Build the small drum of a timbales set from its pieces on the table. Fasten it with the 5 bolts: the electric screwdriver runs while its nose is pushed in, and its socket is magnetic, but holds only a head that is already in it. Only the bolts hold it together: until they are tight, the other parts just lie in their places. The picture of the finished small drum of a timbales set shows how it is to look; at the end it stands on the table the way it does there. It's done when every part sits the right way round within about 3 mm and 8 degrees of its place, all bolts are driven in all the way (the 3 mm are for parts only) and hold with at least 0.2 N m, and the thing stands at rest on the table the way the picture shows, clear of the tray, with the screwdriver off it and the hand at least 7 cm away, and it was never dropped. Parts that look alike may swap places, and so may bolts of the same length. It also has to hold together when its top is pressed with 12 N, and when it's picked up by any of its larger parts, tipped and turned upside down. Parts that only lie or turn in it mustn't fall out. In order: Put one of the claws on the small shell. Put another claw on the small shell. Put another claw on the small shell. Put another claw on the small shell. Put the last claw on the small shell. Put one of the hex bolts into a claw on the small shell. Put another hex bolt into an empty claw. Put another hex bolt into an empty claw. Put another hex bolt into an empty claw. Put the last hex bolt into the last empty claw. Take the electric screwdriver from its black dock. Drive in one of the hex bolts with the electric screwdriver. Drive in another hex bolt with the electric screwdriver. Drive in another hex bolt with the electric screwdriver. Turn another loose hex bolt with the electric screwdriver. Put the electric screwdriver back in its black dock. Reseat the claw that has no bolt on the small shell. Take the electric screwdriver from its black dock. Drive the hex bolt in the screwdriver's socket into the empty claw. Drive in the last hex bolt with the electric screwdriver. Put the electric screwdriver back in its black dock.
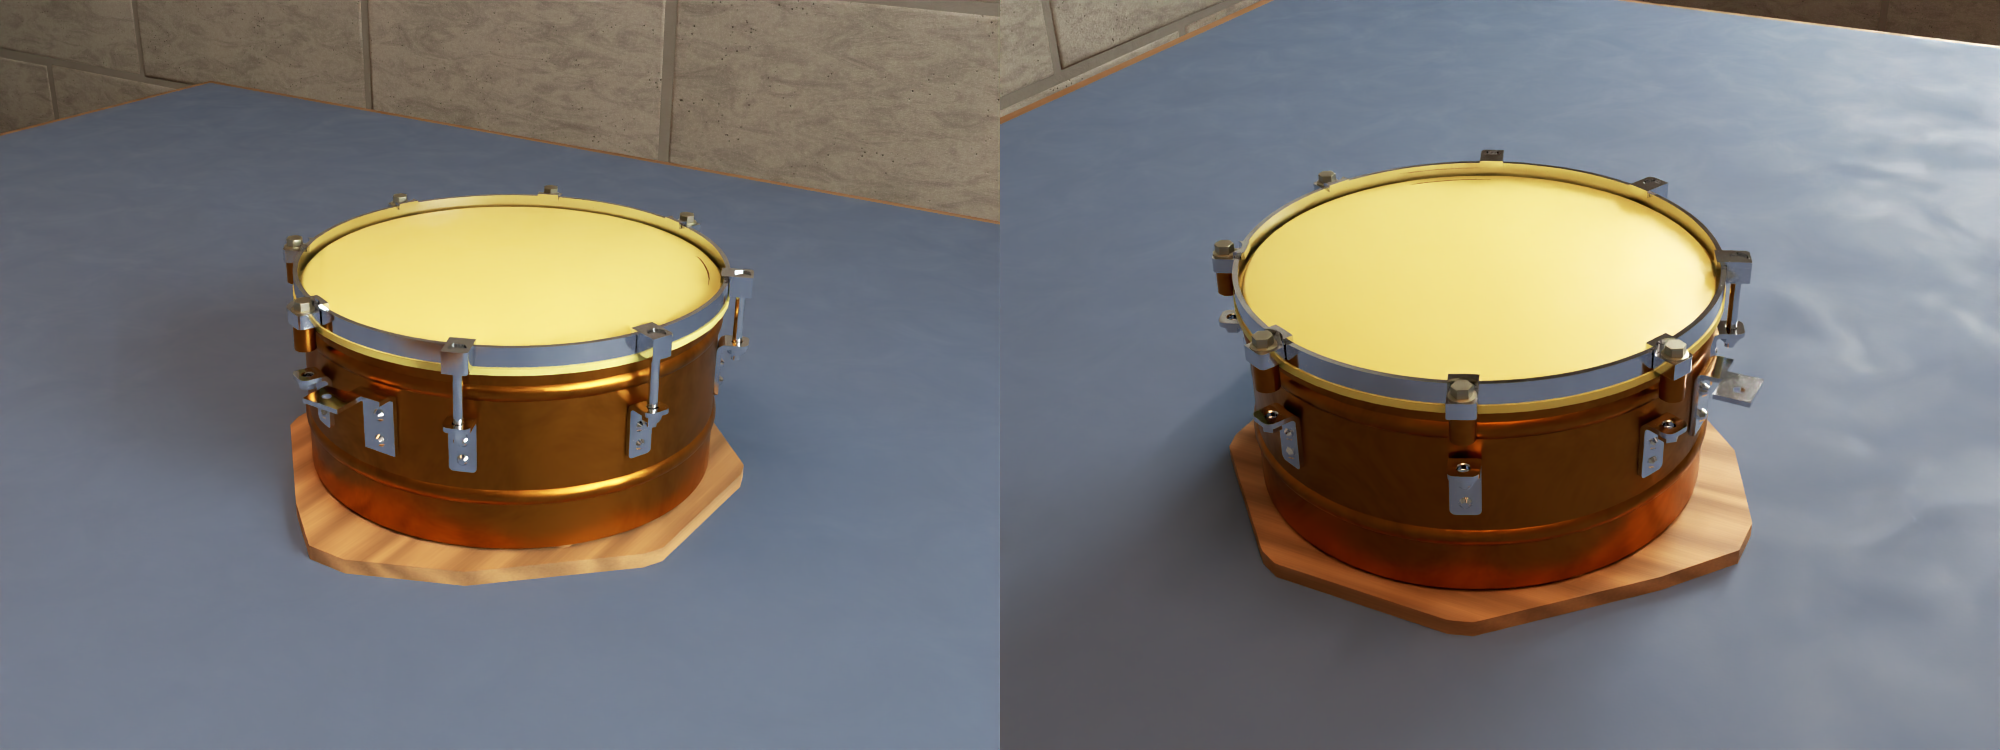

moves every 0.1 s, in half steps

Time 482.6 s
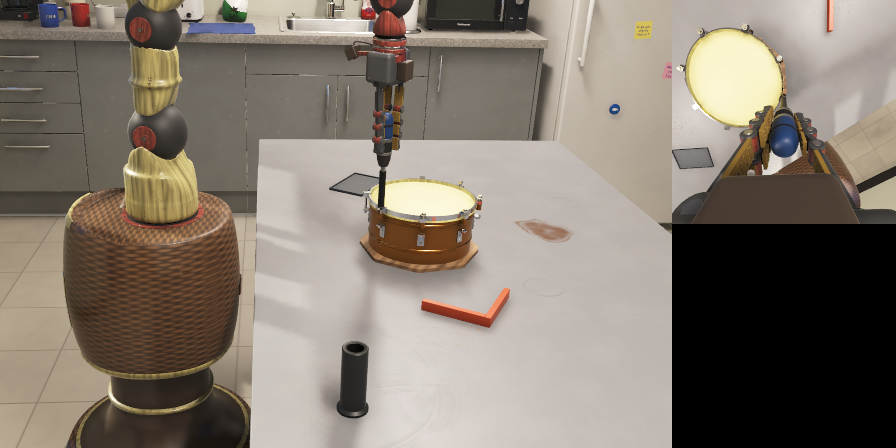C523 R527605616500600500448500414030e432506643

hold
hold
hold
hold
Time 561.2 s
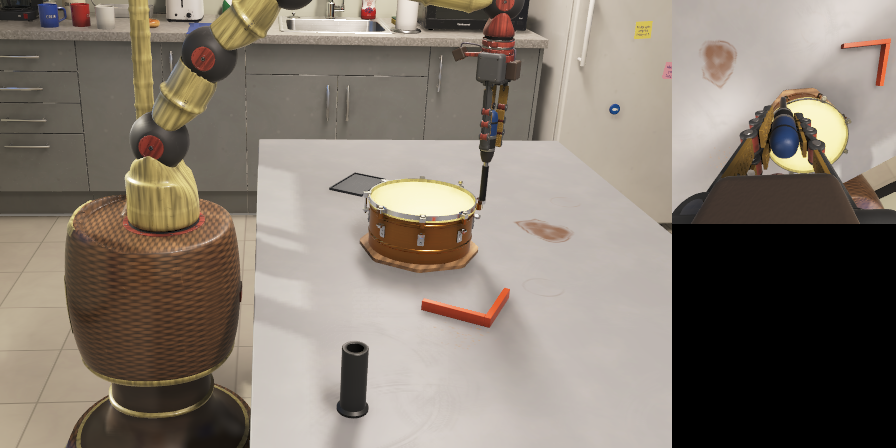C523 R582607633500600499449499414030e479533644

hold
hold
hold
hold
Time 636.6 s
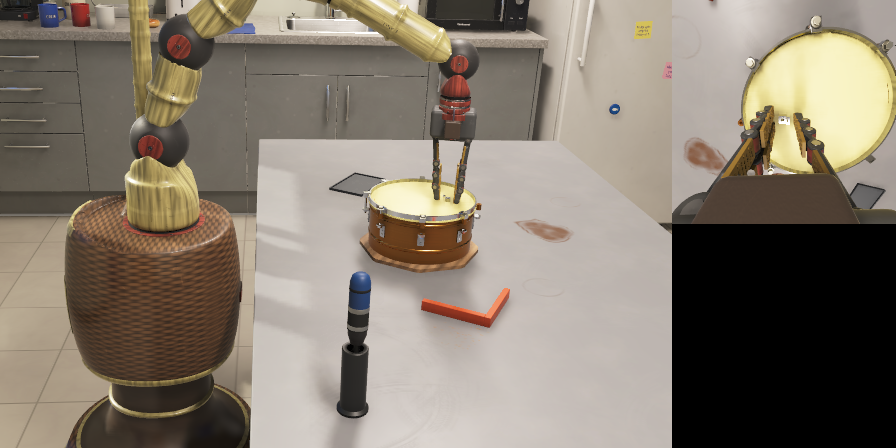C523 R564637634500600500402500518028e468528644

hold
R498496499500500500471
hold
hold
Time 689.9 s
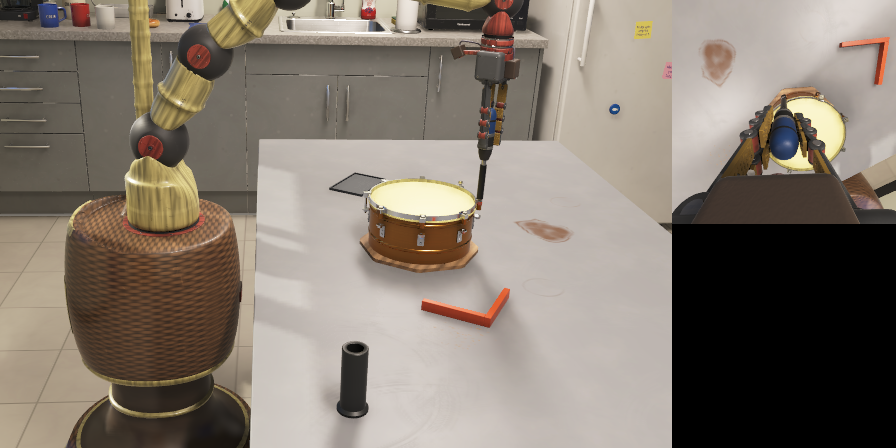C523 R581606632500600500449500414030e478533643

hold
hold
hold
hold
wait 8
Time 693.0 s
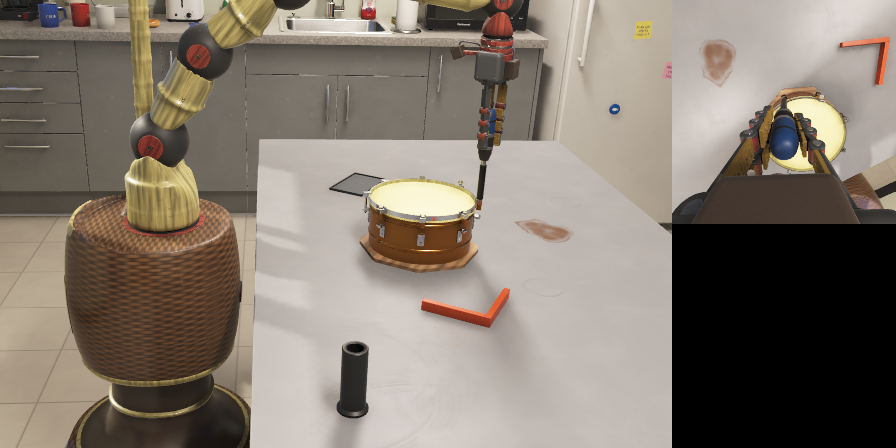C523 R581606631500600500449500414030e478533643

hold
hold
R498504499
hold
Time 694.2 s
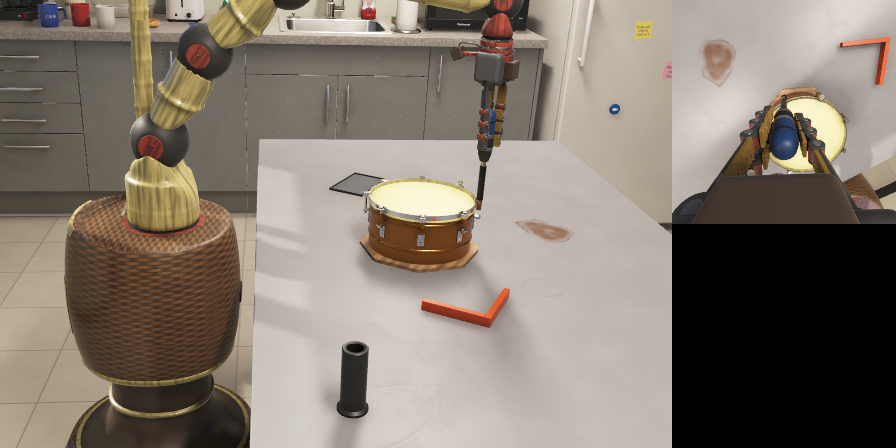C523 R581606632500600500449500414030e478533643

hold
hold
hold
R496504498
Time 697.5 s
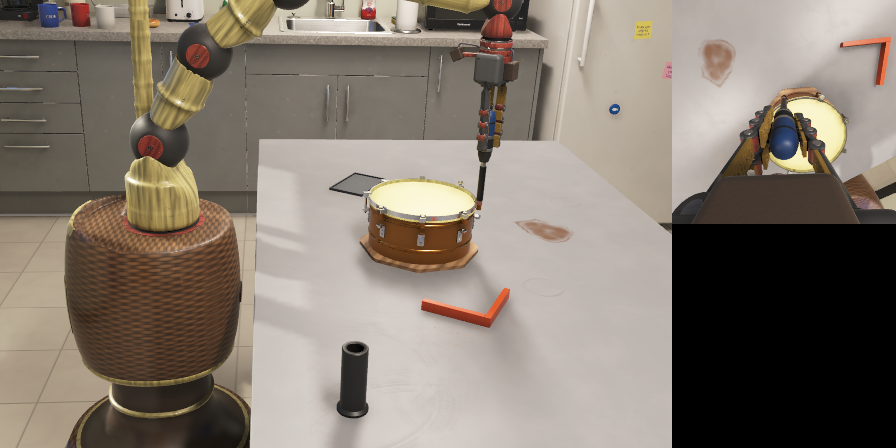C523 R581607632501600500449500414030e478533643

hold
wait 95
R498502499
R498498499
R498494499
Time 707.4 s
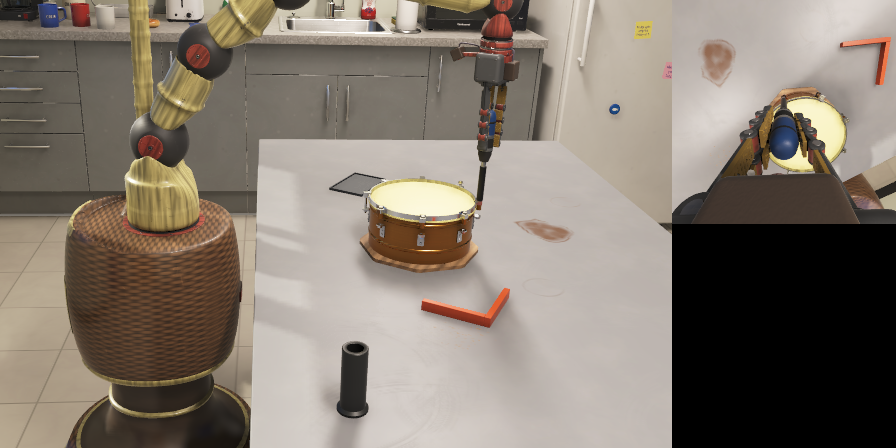C523 R581607632500600500449500414030e478533643

R498490499
R497488501
R496484500
R496482500
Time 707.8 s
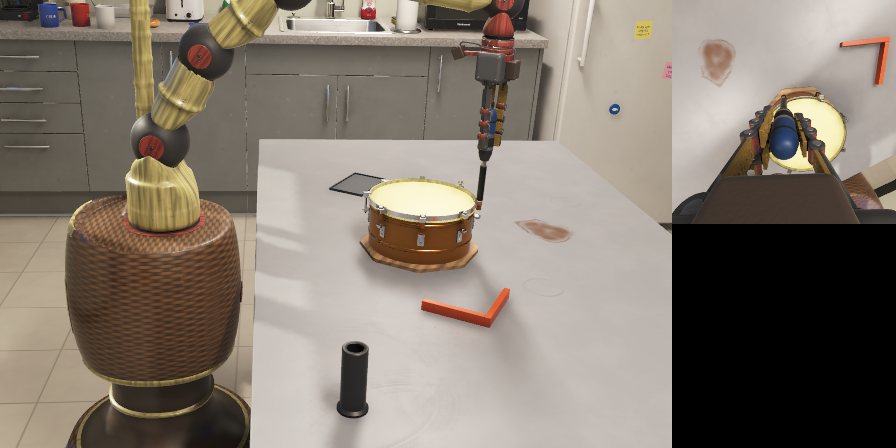C523 R581606632500600500449500414030e478533643

hold
R497494501
hold
hold
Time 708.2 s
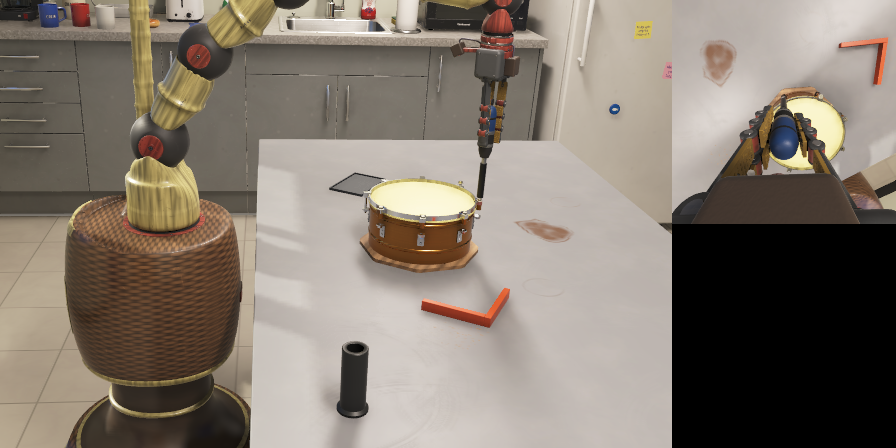C523 R581605632500600500449500414030e478532643

hold
R497492501
R495480506
R491468518
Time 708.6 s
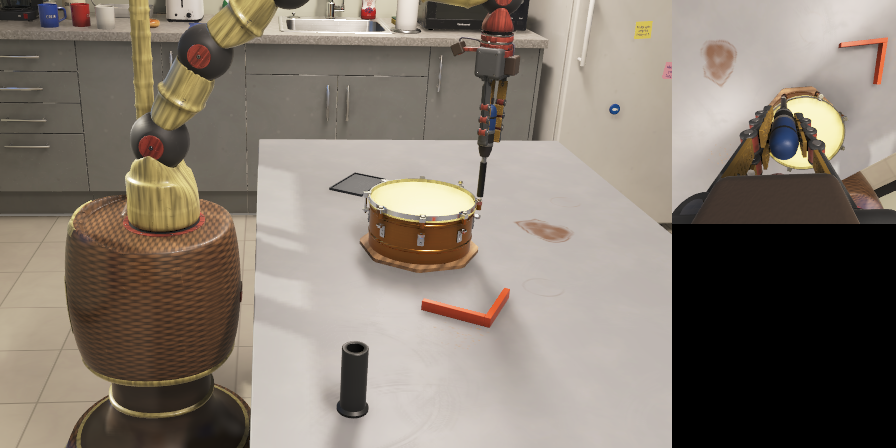C523 R581603632500600500449500414030e477532643

R486466546
R484474572
R483484579
R483492570
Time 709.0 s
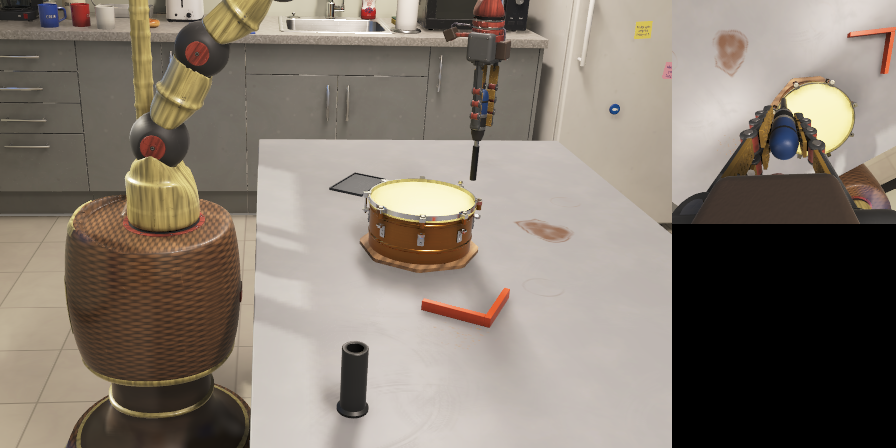C523 R578599645501600499449500414030e474529648

R486500549
R492502529
R496500512
R496496503
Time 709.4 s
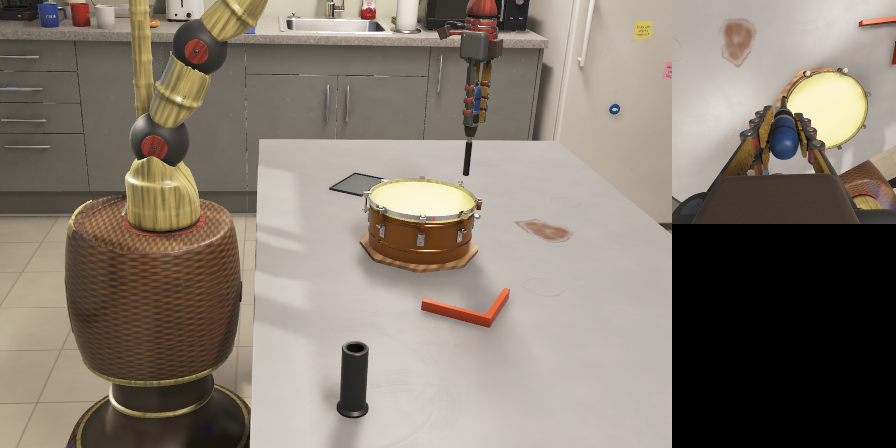C523 R576600653500600500449500414030e472528651

hold
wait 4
R498496499
hold
hold
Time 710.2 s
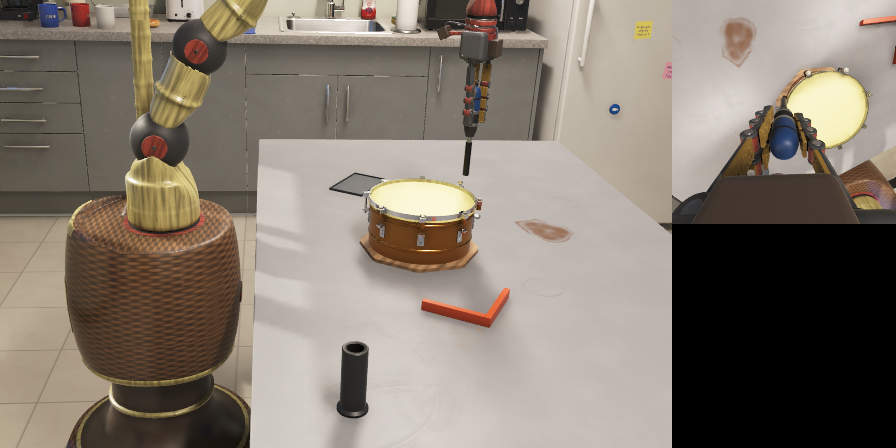C523 R576600653500600500449500414030e472528651

hold
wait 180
R494500504496500498500
R488510514489500499500
R487514522487500500500
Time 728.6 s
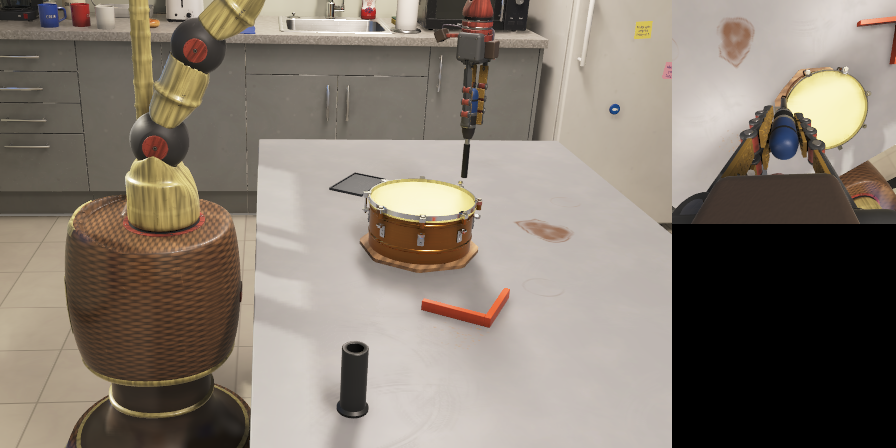C523 R575602655501600495449496414030e471527653

R488512523487500498500
R490506515492500498500
hold
R496496498
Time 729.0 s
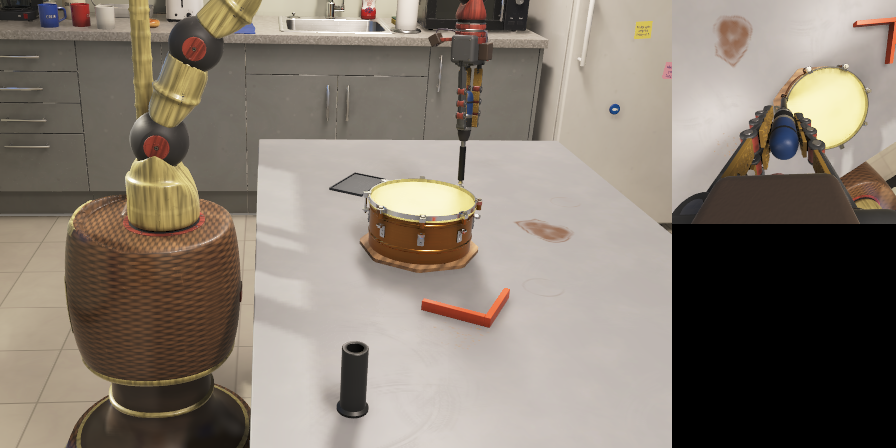C523 R574603658502599490449492414030e469527656

hold
hold
hold
R496502498
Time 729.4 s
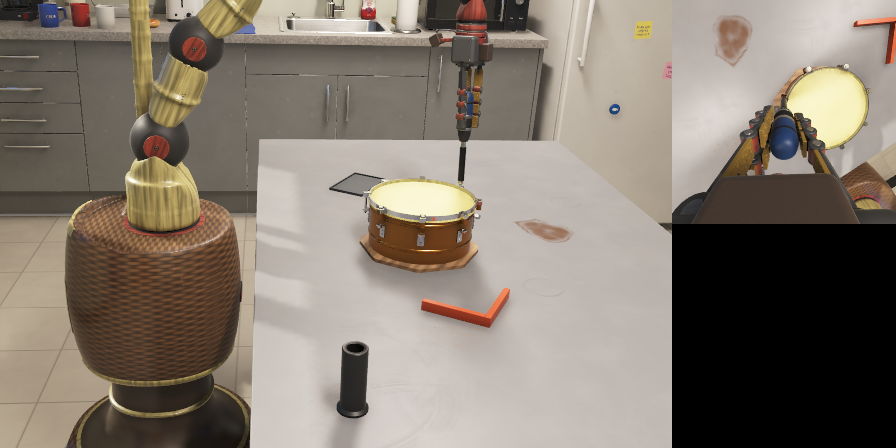C523 R574604658502600490449492414030e470527656

R496508498
R497510496
R497508496
R496504498
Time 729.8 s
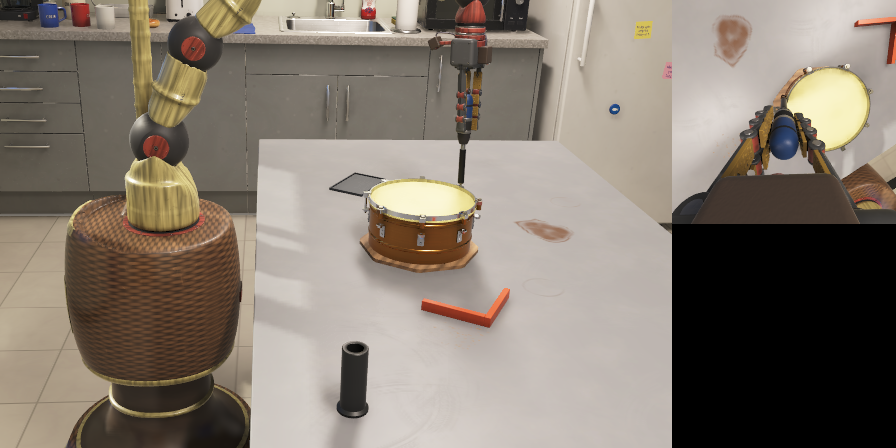C523 R574605658502599490449492414030e470527656

R498506499
hold
R497506496
hold
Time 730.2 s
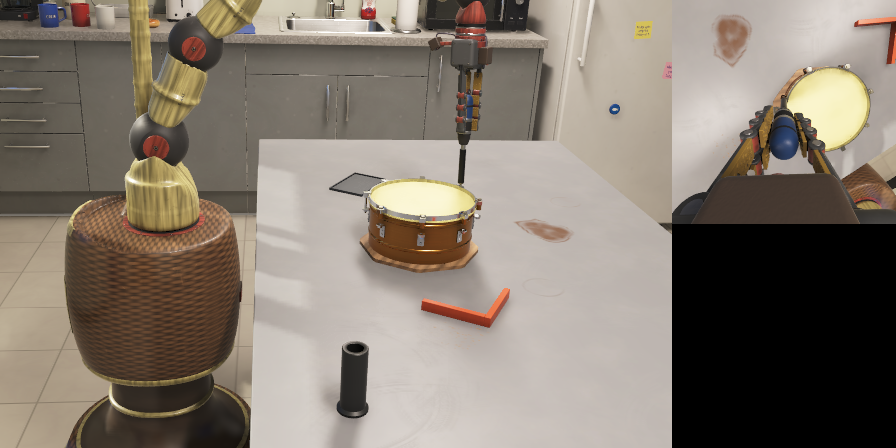C523 R574606658502599490449492414030e470527656

hold
hold
hold
hold
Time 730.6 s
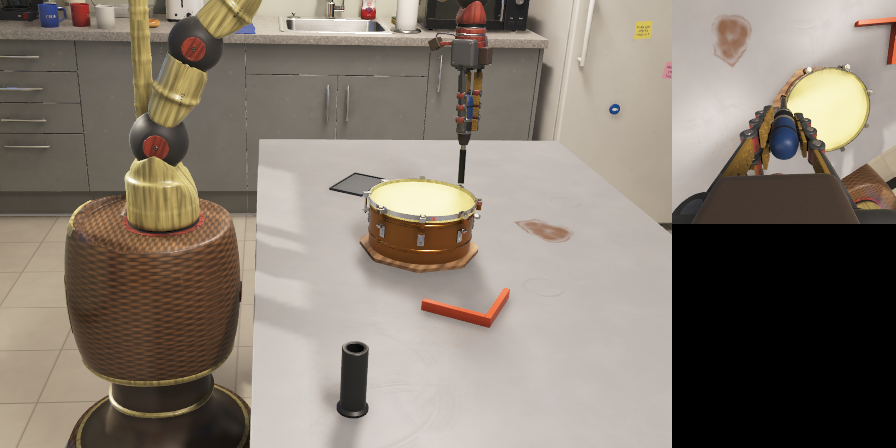C523 R574605657502599490449492414030e470527655

hold
hold
hold
hold
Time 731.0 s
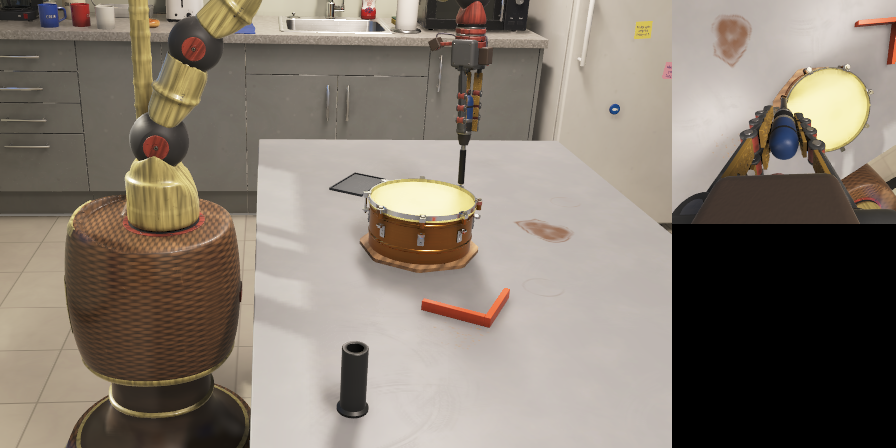C523 R574606657502599490449492414030e470527655

hold
hold
hold
hold
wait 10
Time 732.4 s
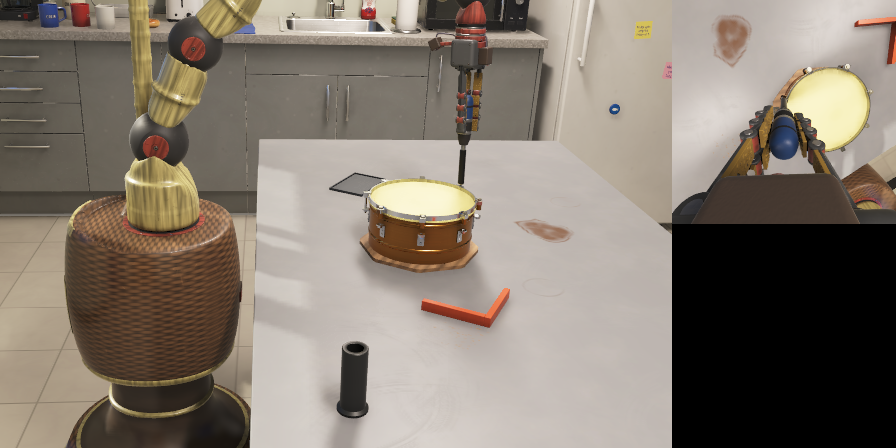C523 R574605657502599490449493414030e470527655

hold
hold
hold
hold
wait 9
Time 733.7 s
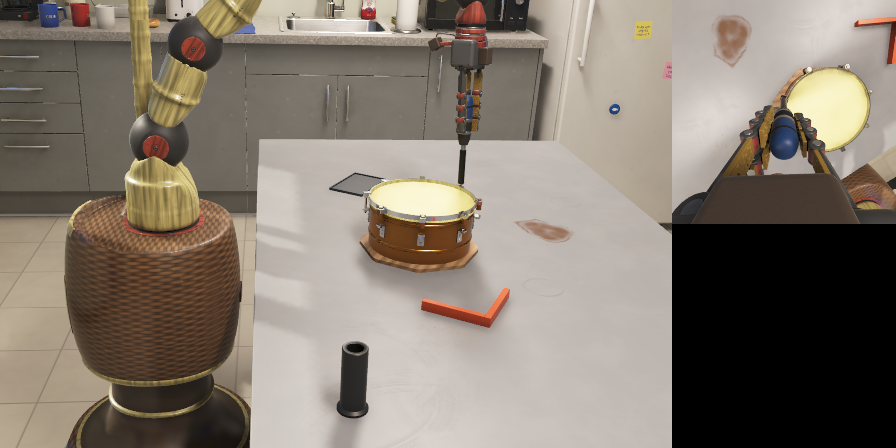C523 R574605657502599490449493414030e470527655

R496504494505500503500
R498504486513500502500
R497506483514500503500
R496506485513500502500
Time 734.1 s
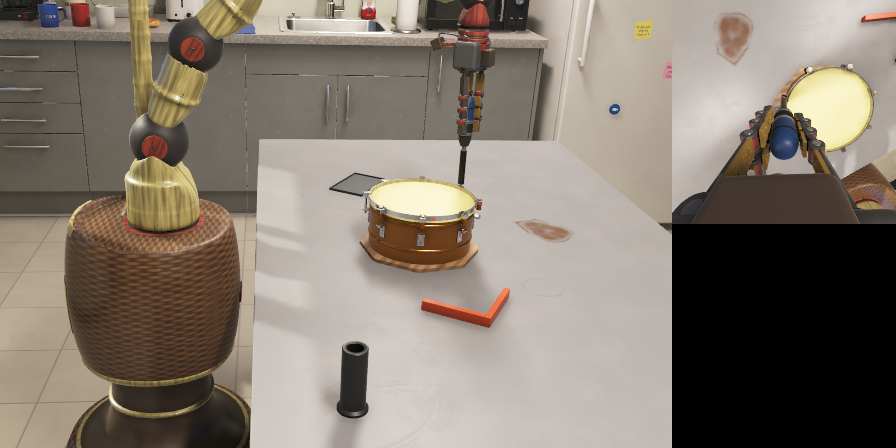C523 R574606655501600498449499414030e470527653

R496506491
hold
hold
hold
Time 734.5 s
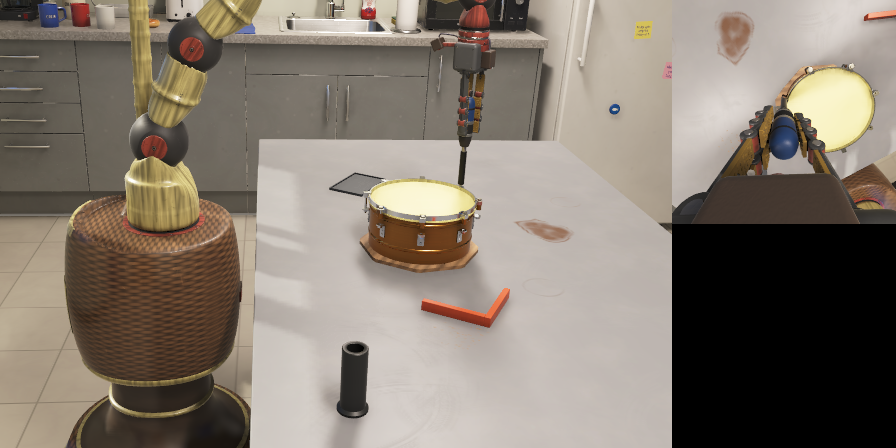C523 R574606654501600499449500414030e470527652

R496506498
hold
hold
hold
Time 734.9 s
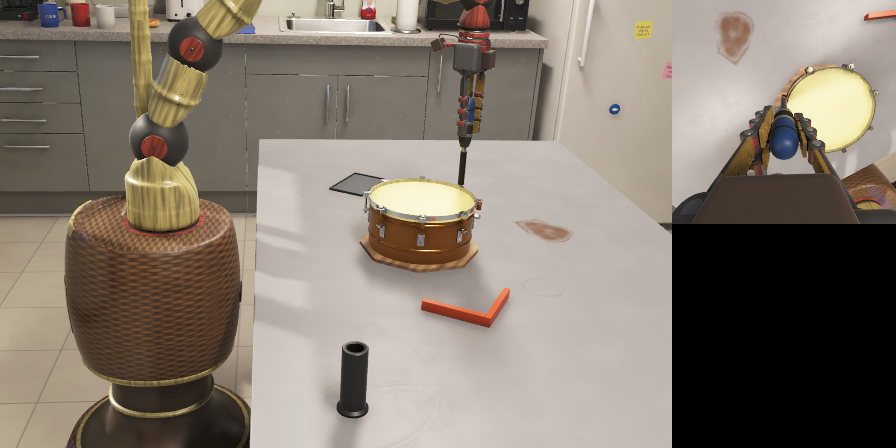C523 R574606654501600499449500414030e470527652

R496506498
hold
hold
R496506498
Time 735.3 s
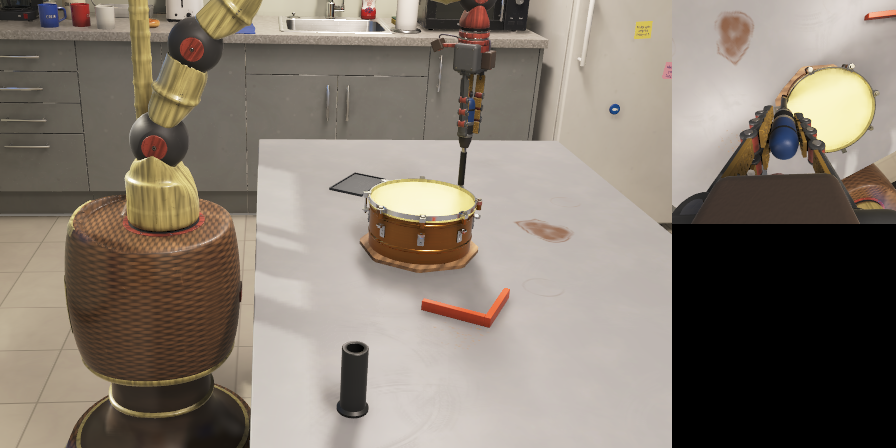C523 R574606654501600499449500414030e470527652

hold
hold
hold
R496506498
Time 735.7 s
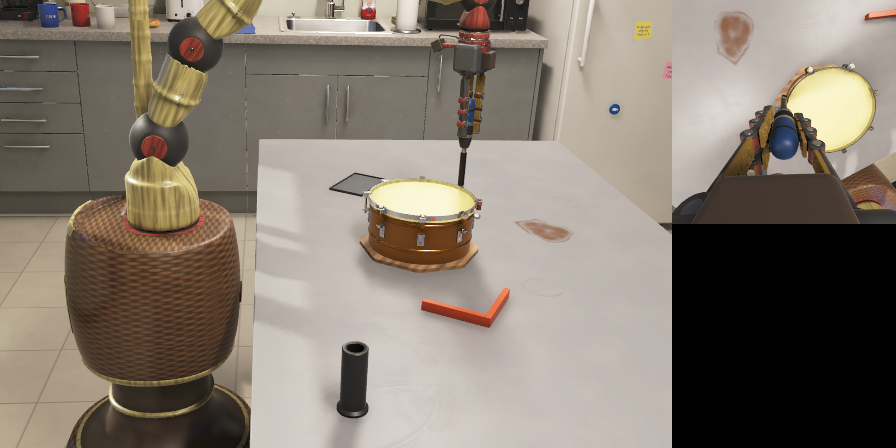C523 R574606654501600499449500414030e470527652

hold
hold
hold
R496506498
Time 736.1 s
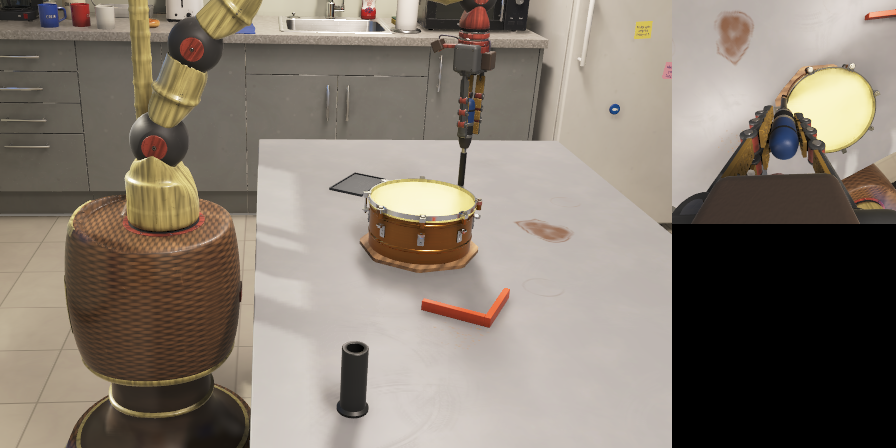C523 R574606654501600499449500414030e470527652

hold
hold
R496506498
hold
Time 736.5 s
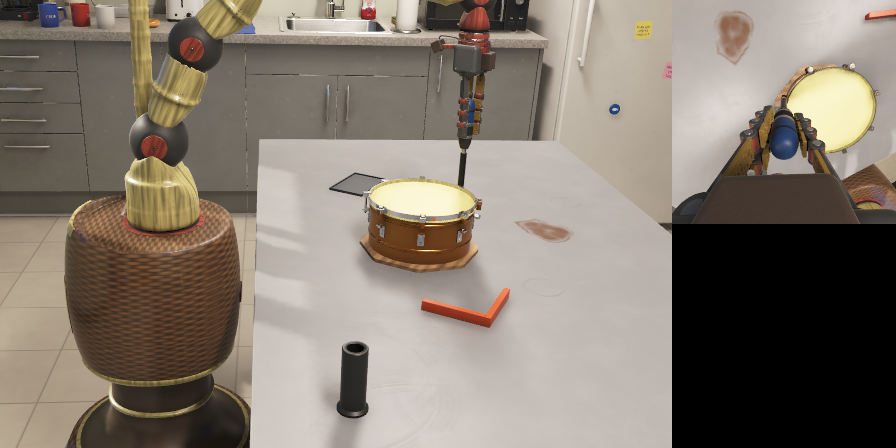C523 R574607654501600499449500414030e470527652

hold
hold
R496506498
hold
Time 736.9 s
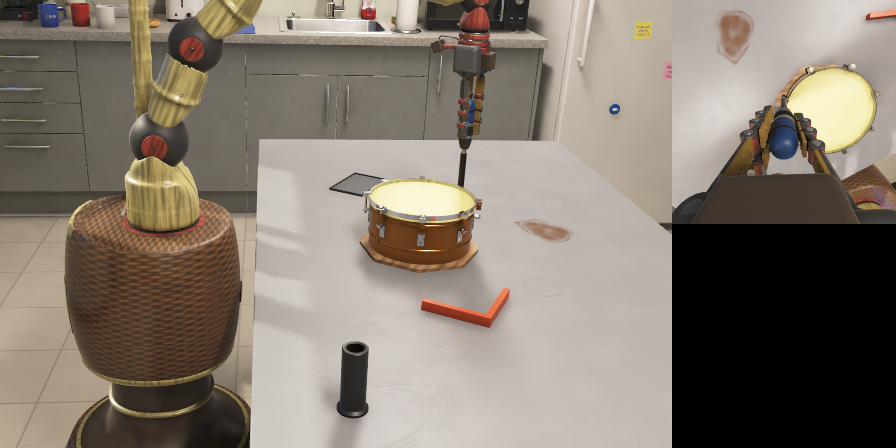C523 R574607654501600499449500414030e470527652

hold
hold
R497506496
hold
hold
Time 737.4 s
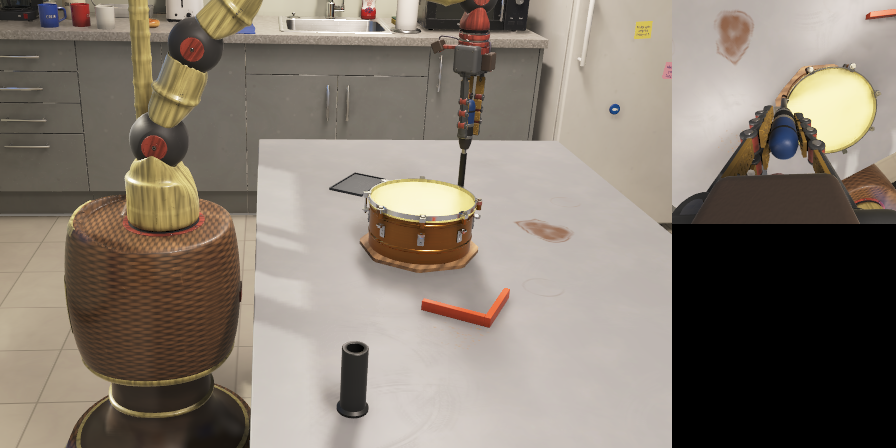C523 R574607654501600500449500414030e471527652

hold
R496506498
hold
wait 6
R497504496
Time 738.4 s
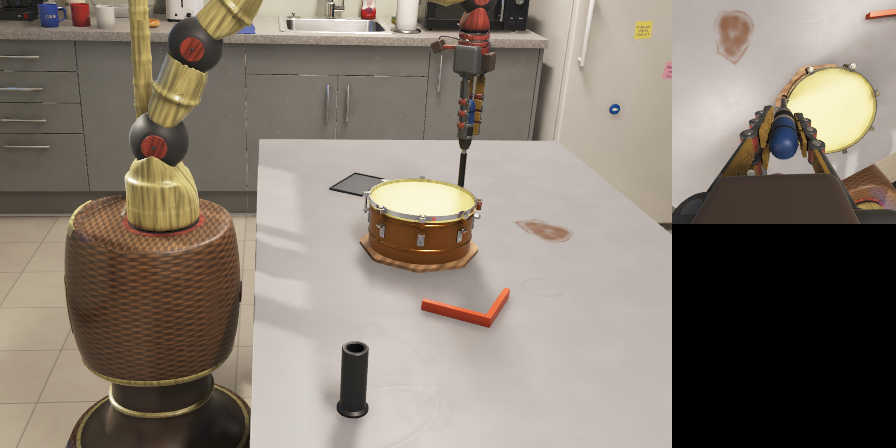C523 R574607654501600499449500414030e471527652

R497498496
R497494496
R496492498
R495488497
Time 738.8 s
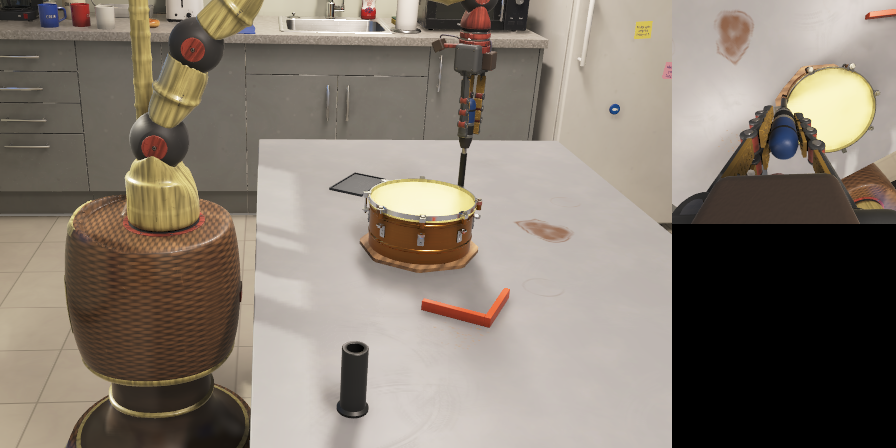C523 R574606654501600500449500414030e471527652

R495484497500500500500
R495482497
hold
hold
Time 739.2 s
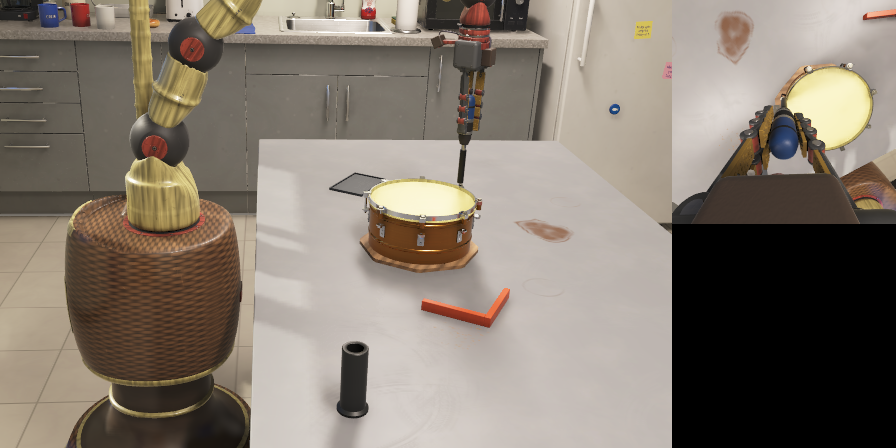C523 R574604654501600500449500414030e470527652

hold
hold
hold
hold
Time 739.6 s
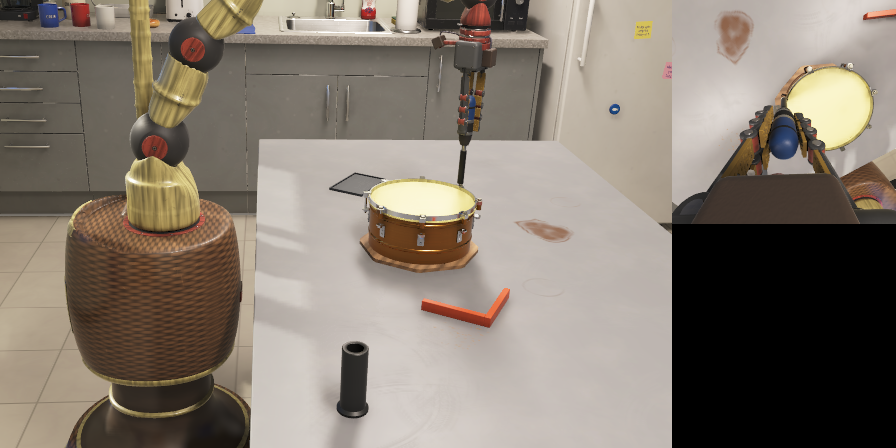C523 R574605654500600500449500414030e470527652

hold
hold
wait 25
R496490494
R494478486
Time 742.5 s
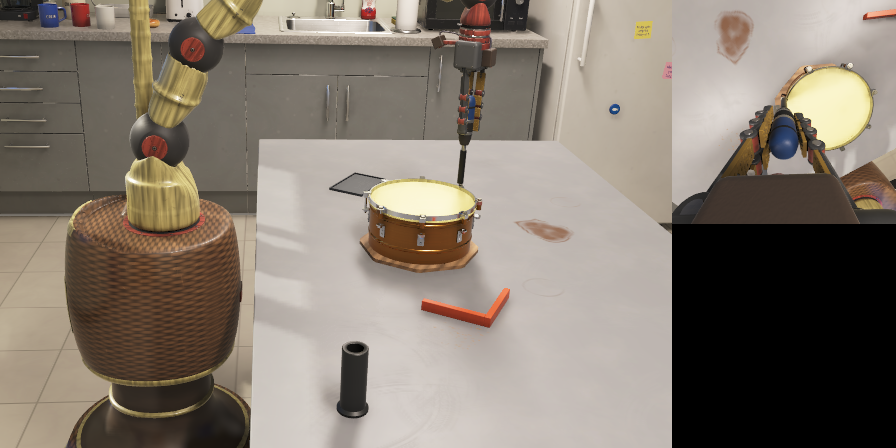C523 R574604654500600500449500414030e470527652

R484468465
R471468434
R462474407
R463478396
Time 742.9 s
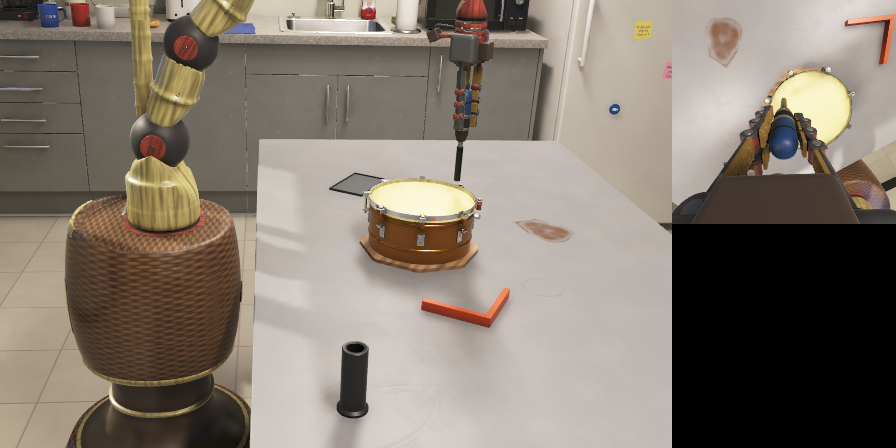C523 R569599641501600500449500414030e465524647

R463484396
R461488400
R457490402
R455488406
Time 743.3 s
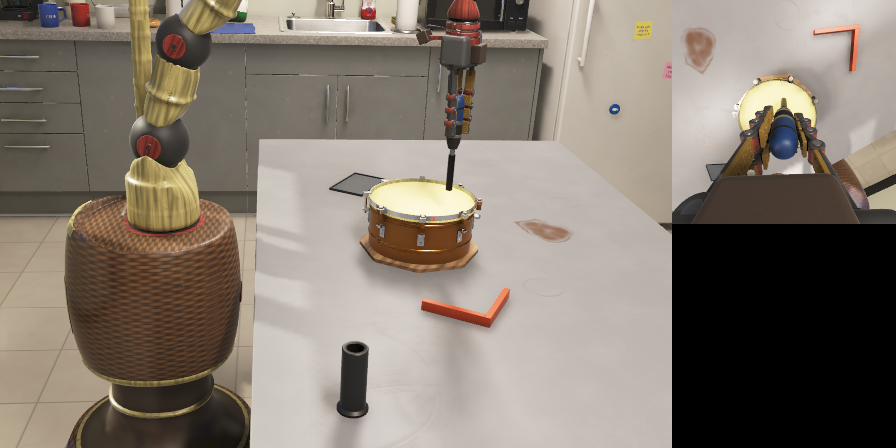C523 R561597619501600500449501414030e459521640

R456488404
R456490400
R456492395
R458490396
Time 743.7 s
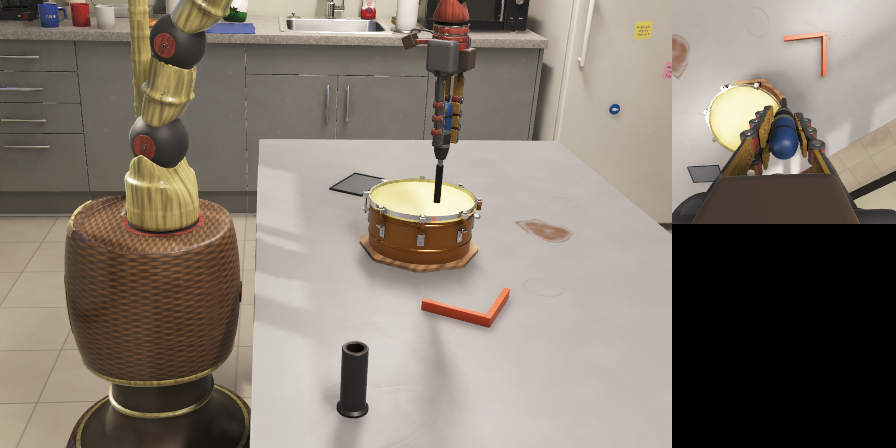C523 R552596597501600500449501414030e455520633

R460488397
R458490396
R458492396
R462496398
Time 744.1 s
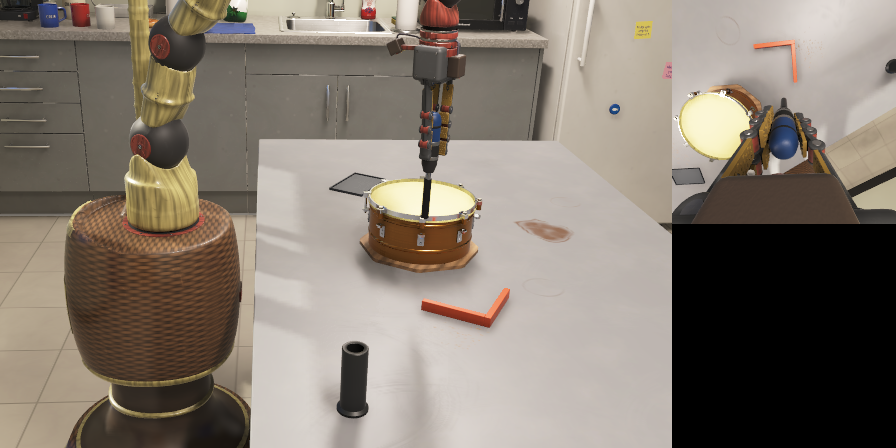C523 R544595574501600500449501414030e453521625

R462498398
R459500399
R458496401
R456494404
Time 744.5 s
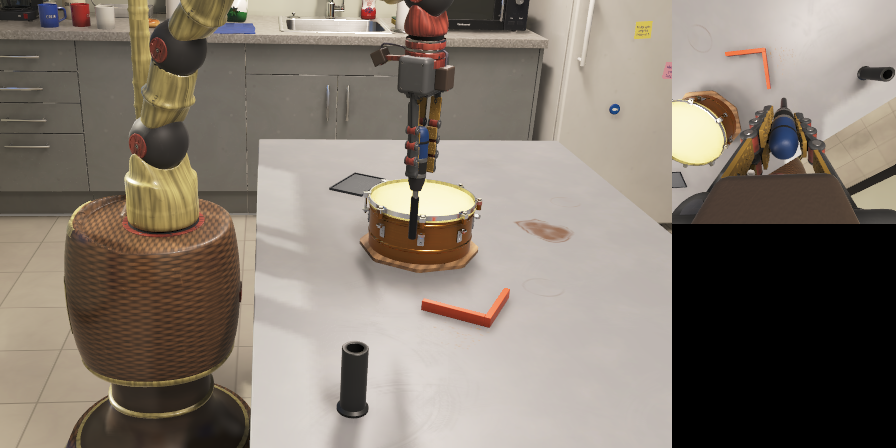C523 R536595551501600500449500414030e453524615

R455494406
R456498404
R457502402
R459504399
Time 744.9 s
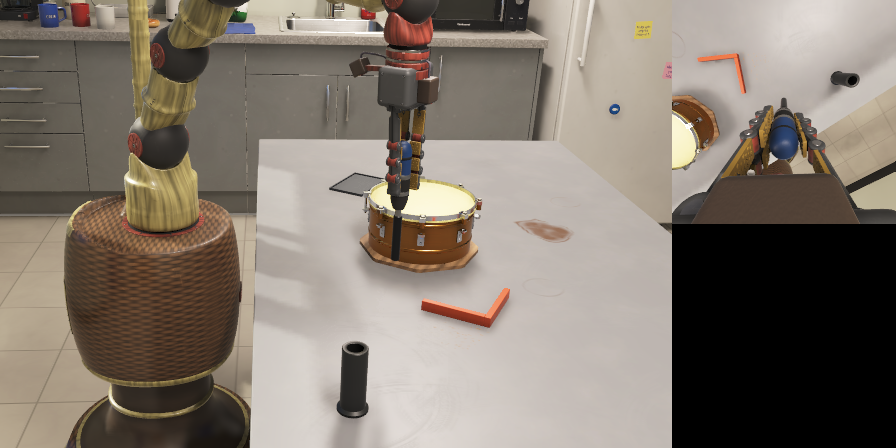C523 R527596529501600500449500414030e454529604

R459504399
R457506398
R458508401
R461512404
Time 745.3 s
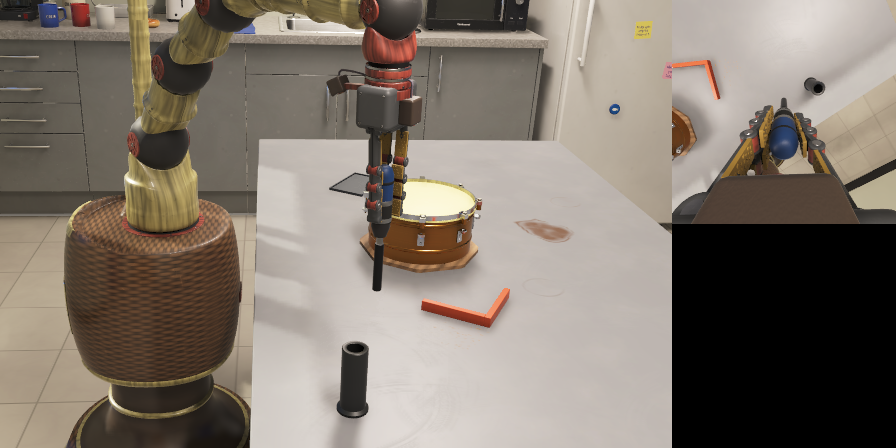C523 R518598507501600500449500414030e455538589

R467512410
R470514422
R473514442
R481512466
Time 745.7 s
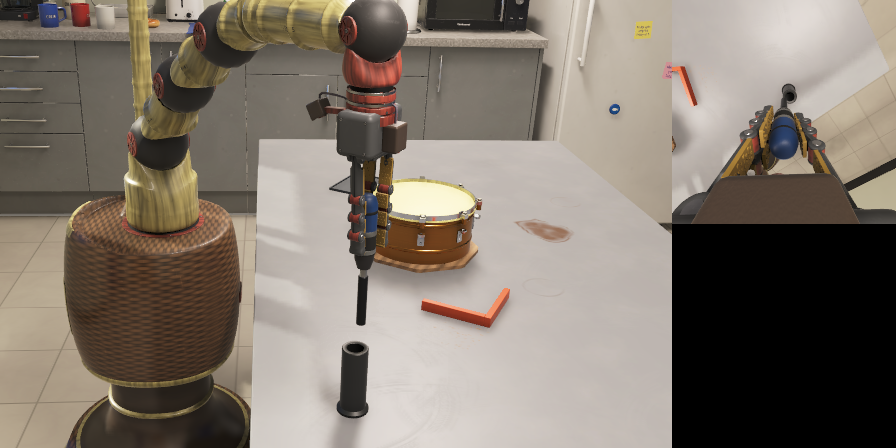C523 R512602489501600500449500414030e456550576

R489510486
hold
hold
hold
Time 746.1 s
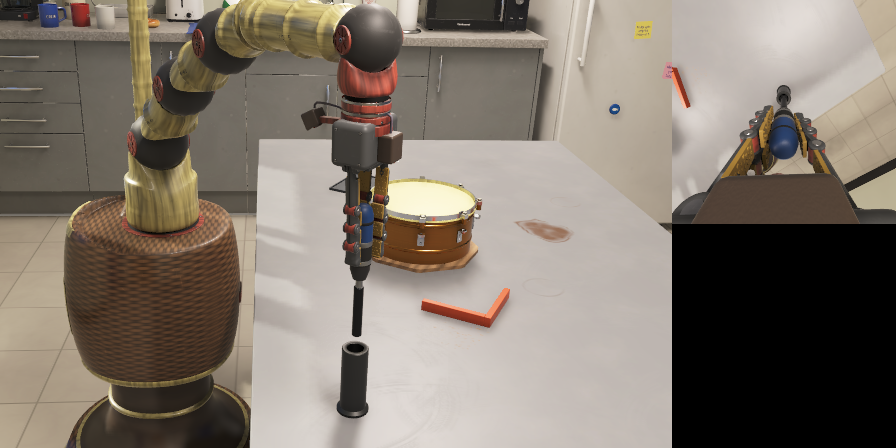C523 R511604487501600499449499414030e456551575

hold
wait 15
R496498503
R495508502
R495520502
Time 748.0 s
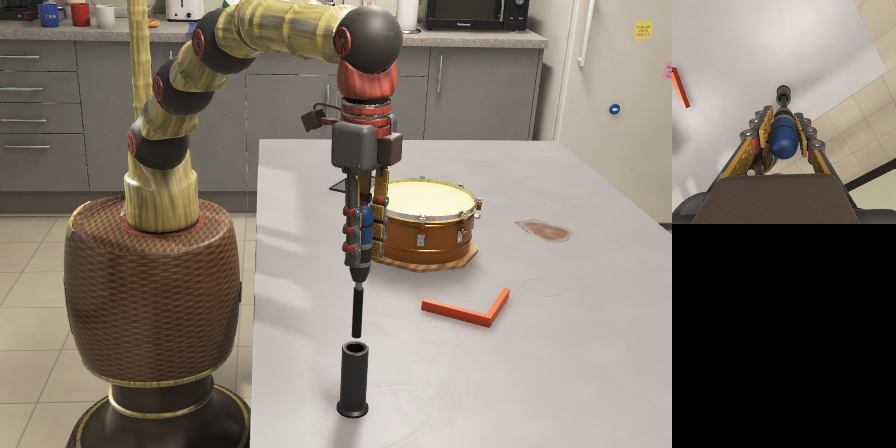C523 R511605486501600499449499414030e456551575

R495526502
R495526502
R495530502
R496536503
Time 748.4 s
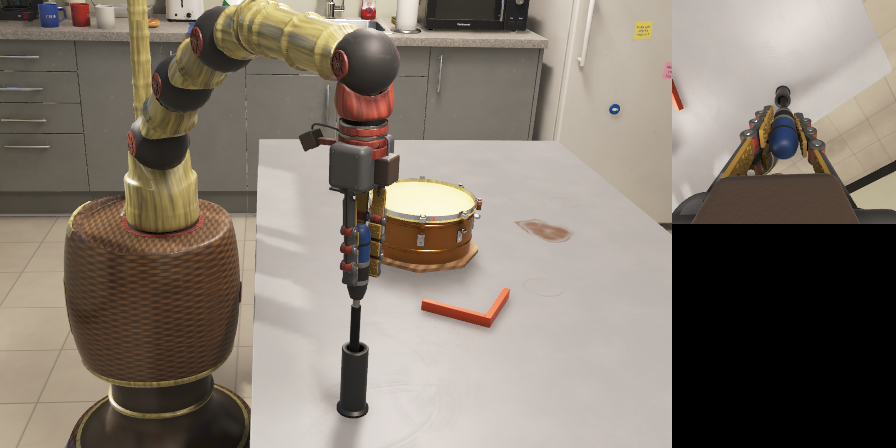C523 R510612486500600499449499414030e455550576

R497542501
R499546502
R498546504
R498540504
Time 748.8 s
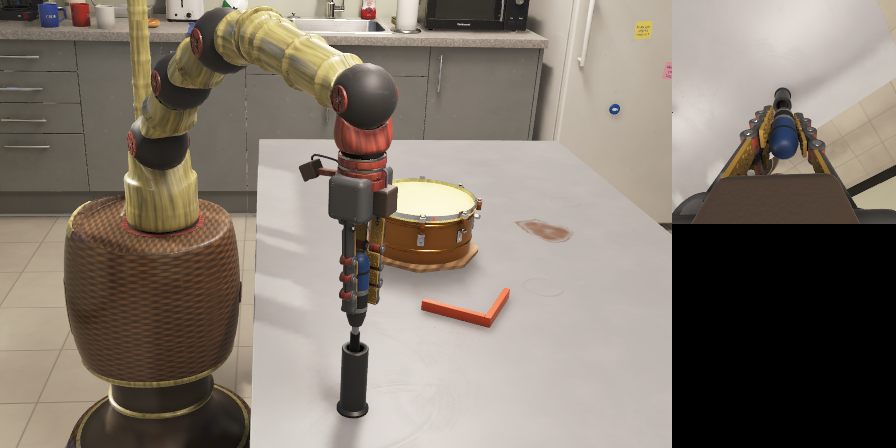C523 R511623486500600499449499414030e455551576

R497530505
R498522504
R498514504
R499508502
